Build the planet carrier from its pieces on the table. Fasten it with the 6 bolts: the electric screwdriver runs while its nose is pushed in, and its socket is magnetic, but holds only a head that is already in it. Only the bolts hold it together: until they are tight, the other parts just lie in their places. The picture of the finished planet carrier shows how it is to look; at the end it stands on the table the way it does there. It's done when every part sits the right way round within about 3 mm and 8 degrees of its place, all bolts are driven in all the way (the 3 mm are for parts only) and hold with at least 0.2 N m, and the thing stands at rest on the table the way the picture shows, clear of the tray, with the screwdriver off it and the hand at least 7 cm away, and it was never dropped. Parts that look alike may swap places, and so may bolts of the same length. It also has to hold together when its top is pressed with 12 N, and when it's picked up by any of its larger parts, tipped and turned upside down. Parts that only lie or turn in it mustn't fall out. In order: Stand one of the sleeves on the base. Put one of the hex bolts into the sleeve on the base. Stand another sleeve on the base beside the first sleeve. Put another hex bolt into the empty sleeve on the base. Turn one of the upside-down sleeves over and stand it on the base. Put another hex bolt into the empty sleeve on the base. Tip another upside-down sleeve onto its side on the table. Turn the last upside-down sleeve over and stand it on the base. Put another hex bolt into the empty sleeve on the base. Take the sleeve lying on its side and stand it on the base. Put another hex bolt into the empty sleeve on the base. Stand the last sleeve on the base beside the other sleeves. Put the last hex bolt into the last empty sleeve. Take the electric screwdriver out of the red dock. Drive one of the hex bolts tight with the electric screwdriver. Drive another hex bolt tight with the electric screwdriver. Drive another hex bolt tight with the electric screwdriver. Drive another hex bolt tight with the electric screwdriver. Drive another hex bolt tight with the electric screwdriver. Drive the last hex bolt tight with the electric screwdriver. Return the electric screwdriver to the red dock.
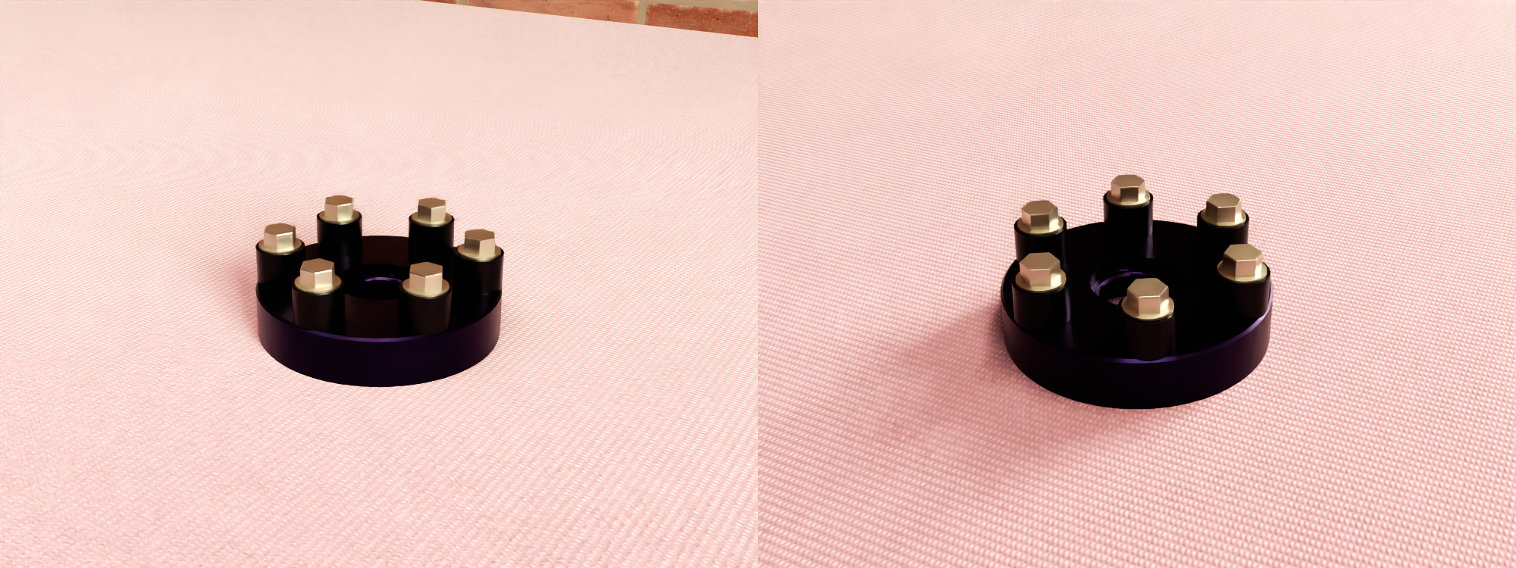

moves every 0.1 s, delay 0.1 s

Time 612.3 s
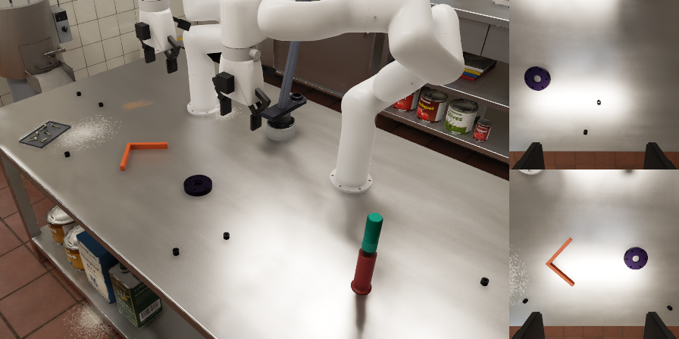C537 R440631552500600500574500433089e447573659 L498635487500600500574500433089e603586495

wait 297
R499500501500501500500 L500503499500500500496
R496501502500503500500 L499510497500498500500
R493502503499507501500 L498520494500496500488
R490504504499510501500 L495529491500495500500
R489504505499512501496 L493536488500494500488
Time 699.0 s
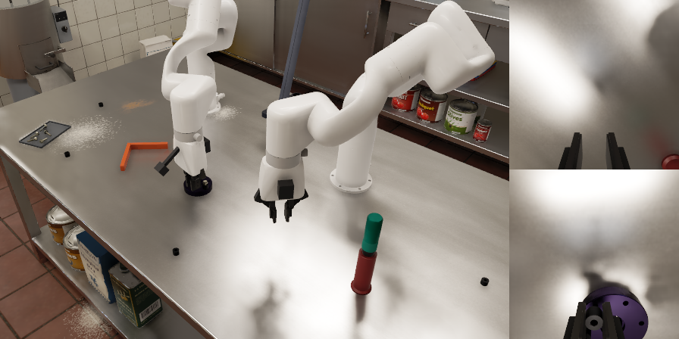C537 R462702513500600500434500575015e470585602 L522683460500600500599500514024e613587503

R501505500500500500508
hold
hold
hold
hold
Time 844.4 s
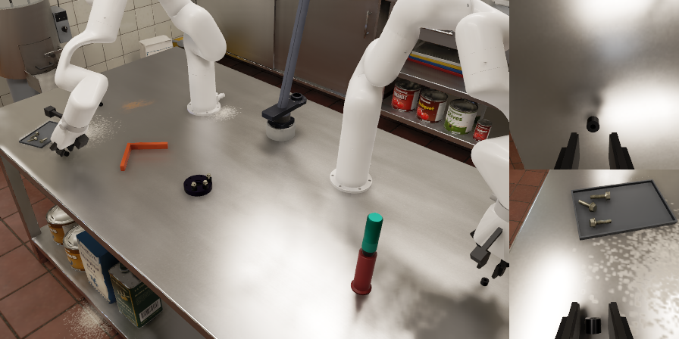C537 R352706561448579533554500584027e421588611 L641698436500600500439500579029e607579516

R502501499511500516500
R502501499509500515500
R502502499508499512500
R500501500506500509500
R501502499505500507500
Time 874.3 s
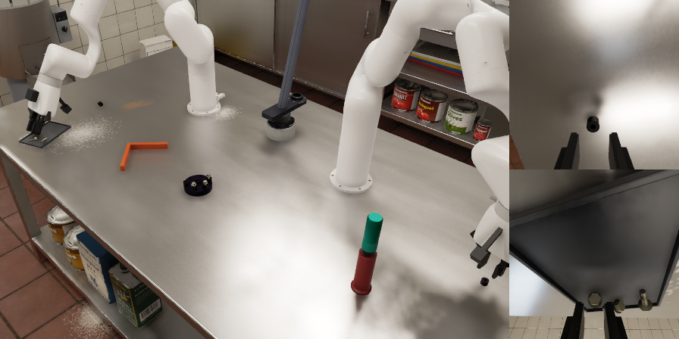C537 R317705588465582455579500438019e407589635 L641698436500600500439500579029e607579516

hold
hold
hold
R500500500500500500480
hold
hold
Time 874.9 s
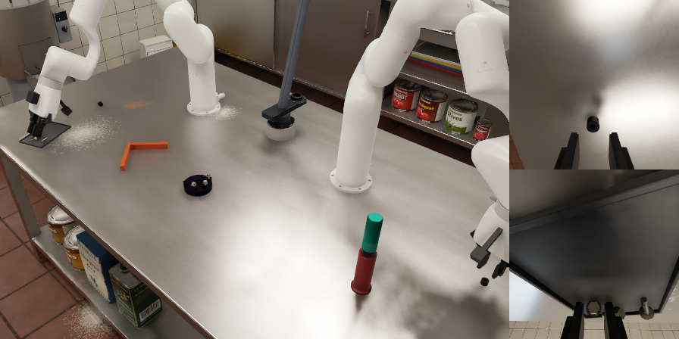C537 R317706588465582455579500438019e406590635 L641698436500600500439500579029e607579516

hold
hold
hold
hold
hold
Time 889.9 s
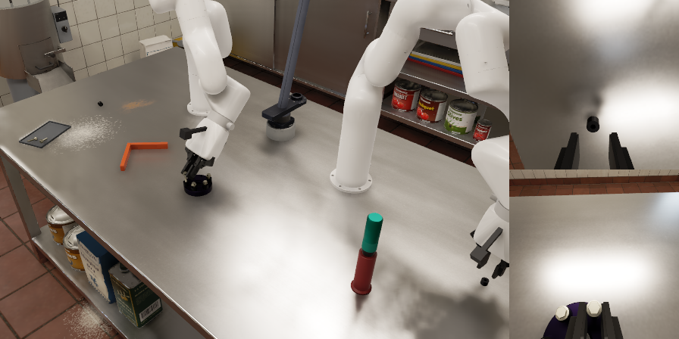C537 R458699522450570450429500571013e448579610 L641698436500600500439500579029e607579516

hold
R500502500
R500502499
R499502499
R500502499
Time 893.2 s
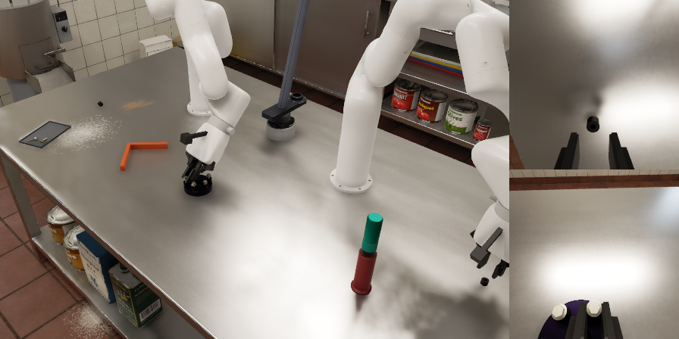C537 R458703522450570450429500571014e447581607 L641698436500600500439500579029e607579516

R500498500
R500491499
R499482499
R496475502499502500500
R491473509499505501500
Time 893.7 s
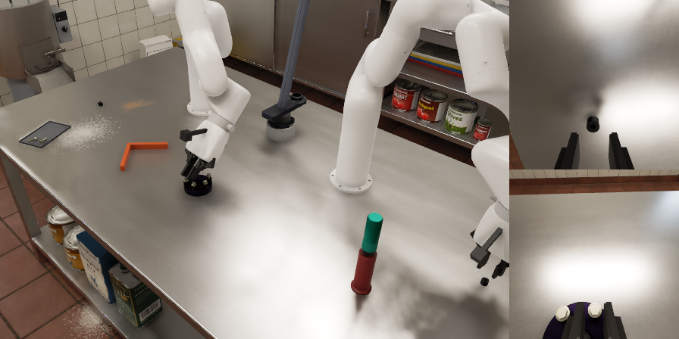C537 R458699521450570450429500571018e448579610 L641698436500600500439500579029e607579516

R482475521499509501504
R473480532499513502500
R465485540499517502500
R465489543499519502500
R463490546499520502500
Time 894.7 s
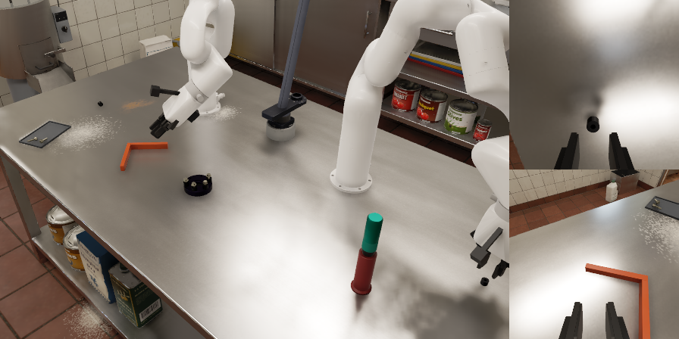C537 R428683556426564480474500597022e466572645 L641698436500600500439500579029e607579516

R465498544500519503500
R466500544500519503500
R466502544501519503500
R465502544501519503500
R465504546501519503500
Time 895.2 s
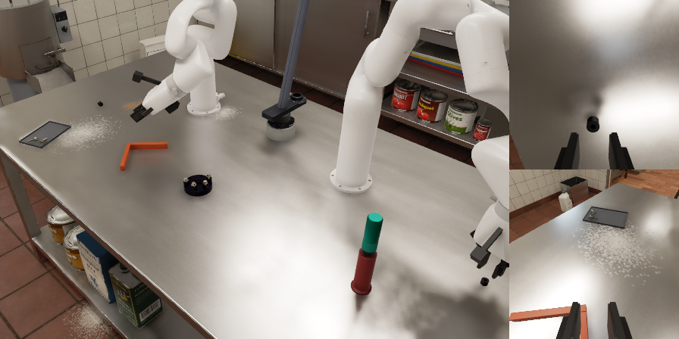C537 R407682581421560509512500599026e470573651 L641698436500600500439500579029e607579516

R465505547501519503500
R464506548501519503500
R466506546501519503504
R467509547501519503500
R467511547502518503500
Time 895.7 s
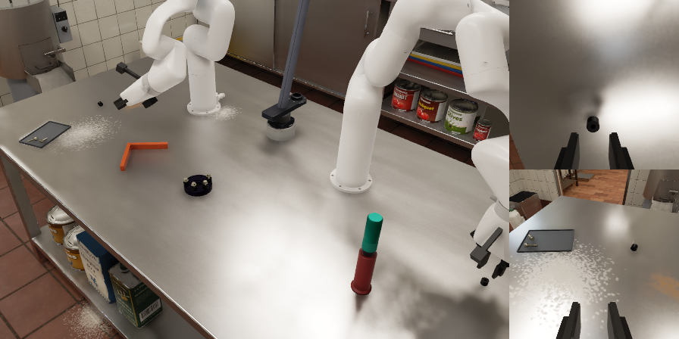C537 R390685603425556534542500591026e467572646 L641698436500600500439500579029e607579516

R468514546502518502500
R468514543502518503500
R469515541502517503500
R471515537502515502500
R476516529501512502500
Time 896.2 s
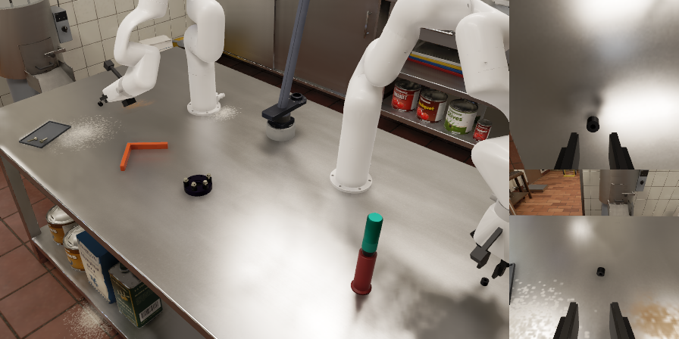C537 R373692626438552559569500573030e449572635 L641698436500600500439500579029e607579516

R481516520501509501500
R488515510501506501500
R493511503
hold
R499502499
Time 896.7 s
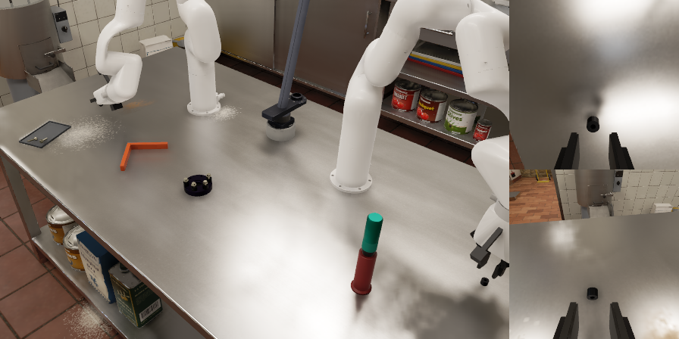C537 R365699635447550569579500561030e433576630 L641698436500600500439500579029e607579516

hold
hold
hold
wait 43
R497501503
R494504507500501500500
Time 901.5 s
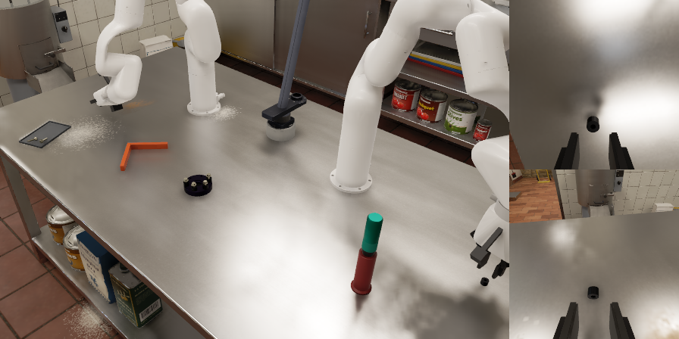C537 R364700635446550568579500562030e432576630 L641698436500600500439500579029e607579516

R491507512
R489510513
R489509514500501500500
R491508511
R493506510
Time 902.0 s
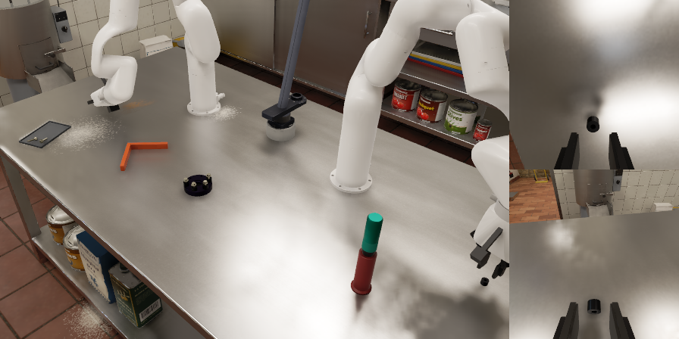C537 R360703640448550569580500560030e427578629 L641698436500600500439500579029e607579516

R496506508
R495504506
R496504504
R498503503
hold
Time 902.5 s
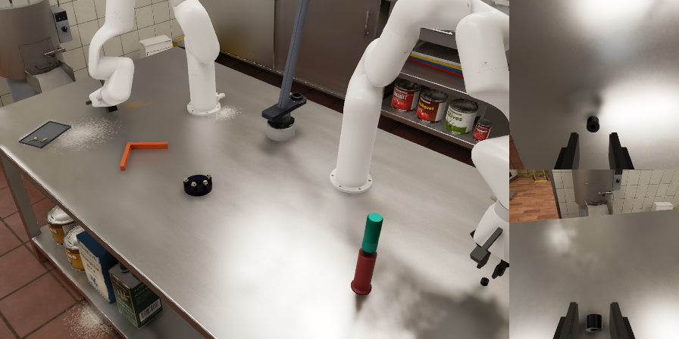C537 R357706644448550569580500560030e423580629 L641698436500600500439500579029e607579516

R500500501
R500500500500500500482
hold
hold
hold
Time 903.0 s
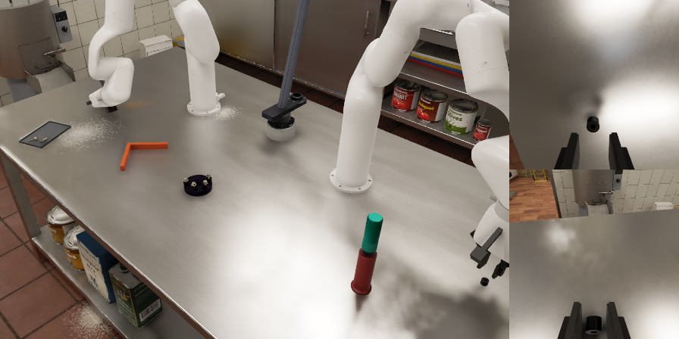C537 R357707644448550569580500560019e423580629 L641698436500600500439500579029e607579516

hold
hold
R500500500500500500496
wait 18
R500499500
R501493500
R502485500
R505479494498500499500
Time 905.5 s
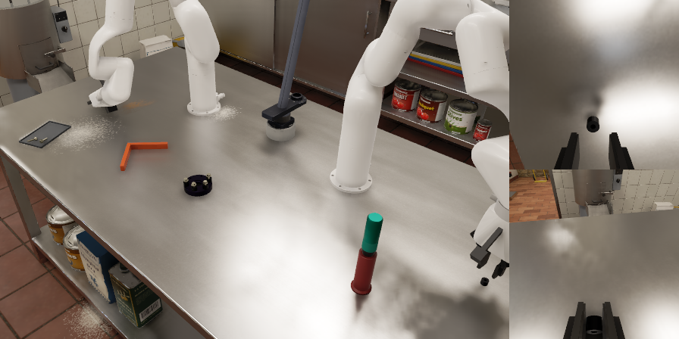C537 R357706645448549569580500560016e424579630 L641698436500600500439500579029e607579516

R510475488497500498500
R518475477495499496500
R526478470494499495500
R531481464493499494500
R534483462492499493500
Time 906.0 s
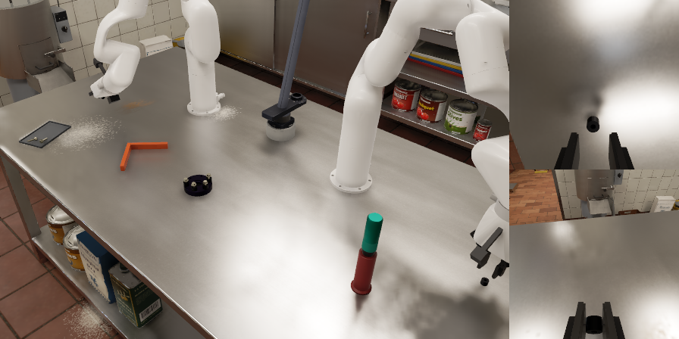C537 R364694636449556565579500561016e442573635 L641698436500600500439500579029e607579516

R534487461491499493500
R534489461491499493500
R536490460491499493500
R537490459492499492500
R539491459492499492500
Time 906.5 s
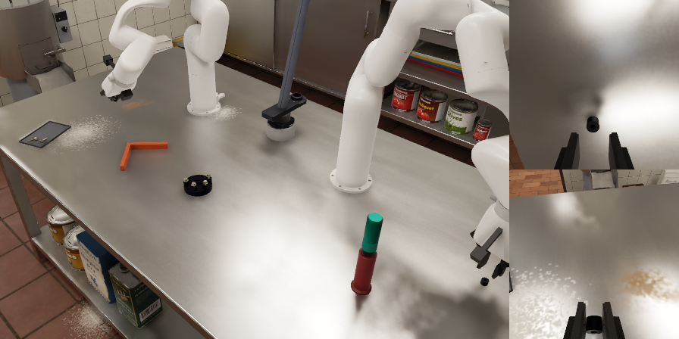C537 R382687617455571554577501564016e461571642 L641698436500600500439500579029e607579516

R540492458491499492500
R540495457491498492500
R538496455491498492500
R537499456492499492500
R536501458492499492500
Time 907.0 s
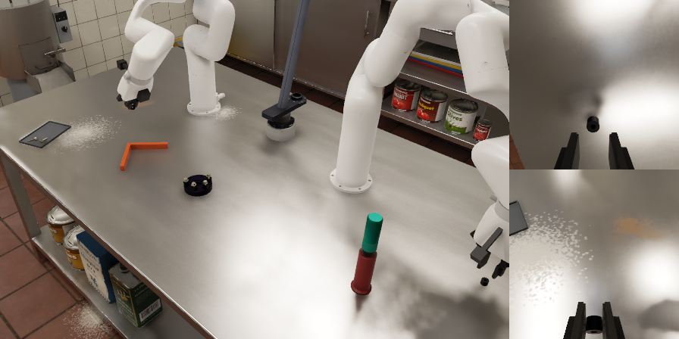C537 R403683595463583541575501566016e467572648 L641698436500600500439500579029e607579516

R538502457492498492500
R539502456491498492500
R540503456491498492500
R539503457492499492500
R538505458492499491500
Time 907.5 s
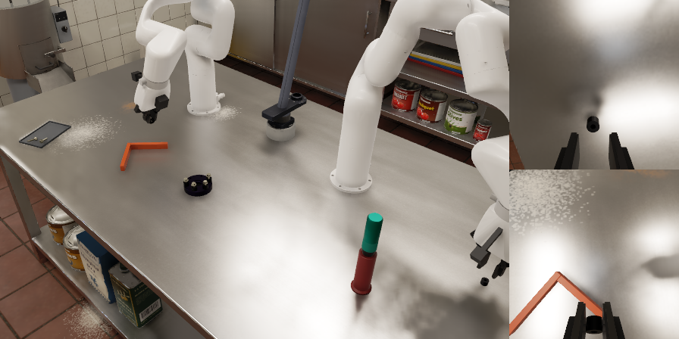C537 R423684574473592528573501569016e464572645 L641698436500600500439500579029e607579516

R538507459492498492500
R539509459492498492500
R540509458491498492500
R540510458491498492500
R537511462492498492500
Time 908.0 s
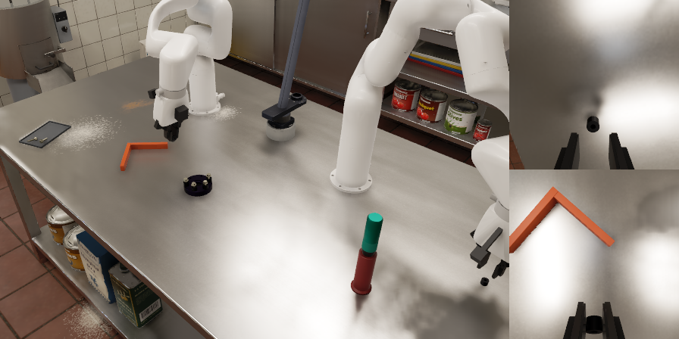C537 R443687553486598514571500571016e458571635 L641698436500600500439500579029e607579516

R536512463492499492500
R533512465492499493500
R529512470494499494500
R522514477495499495500
R513514485
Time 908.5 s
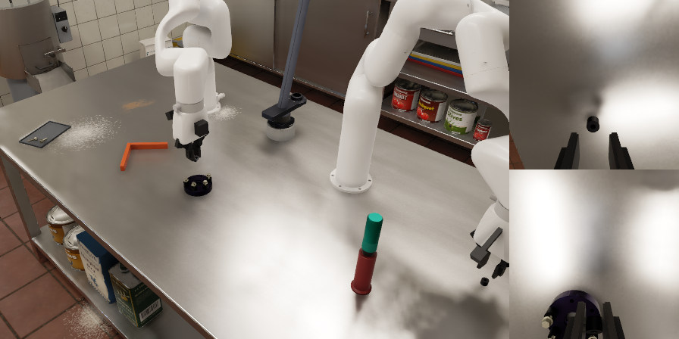C537 R461693535498600502569500572016e451574622 L641698436500600500439500579029e607579516

R506513493
R501508497499500499500
hold
R499500499499500500500
hold
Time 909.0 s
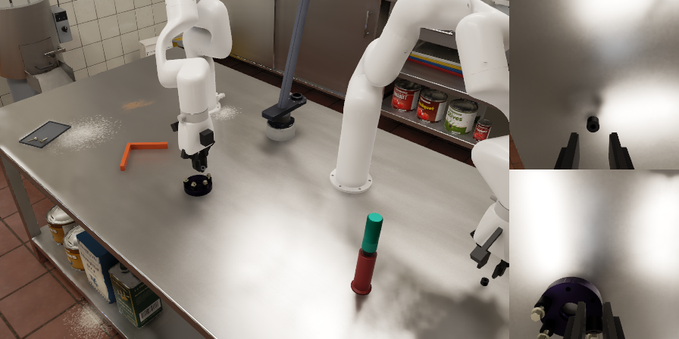C537 R465698531502600499569499573016e449576616 L641698436500600500439500579029e607579516

hold
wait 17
R500502500
R499507500
R499510501
R499510500
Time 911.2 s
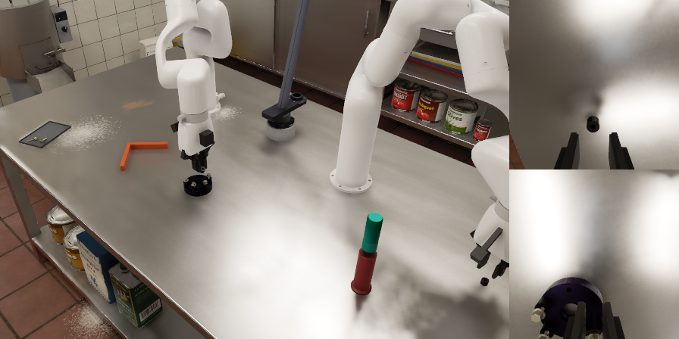C537 R465699531501600499568500573016e448577615 L641698436500600500439500579029e607579516

R500507499
R500505500
R500503500
R499503501
R498503501
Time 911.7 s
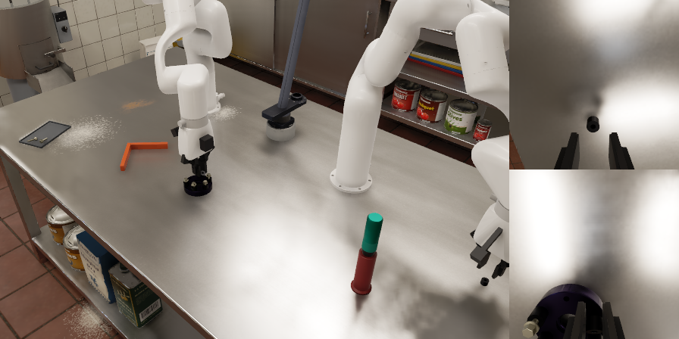C537 R465703531501600499568500573016e447578613 L641698436500600500439500579029e607579516

R499502502
R498502503
R498503503
R498503503501500500514
R499503502501500500507
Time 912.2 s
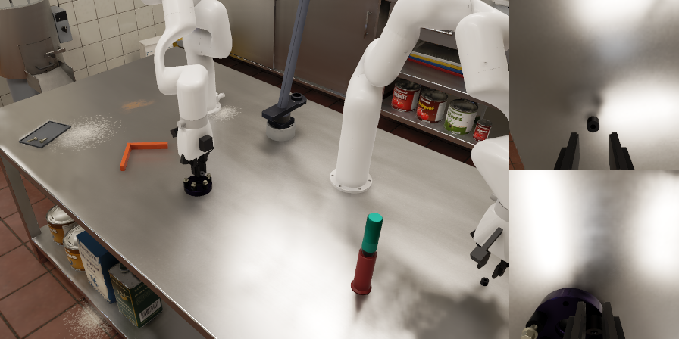C537 R464703532501600498568500573016e447578613 L641698436500600500439500579029e607579516

hold
hold
hold
hold
hold
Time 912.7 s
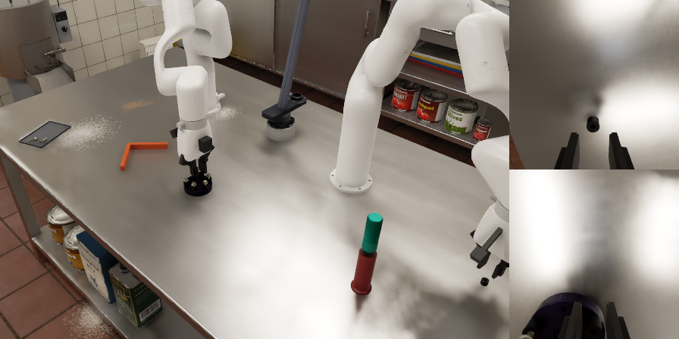C537 R464704532501600499568499573023e447578612 L641698436500600500439500579029e607579516

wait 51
R500495500
R500487500
R498479499499498500500
R496476500499496500500
R490478501500492499500
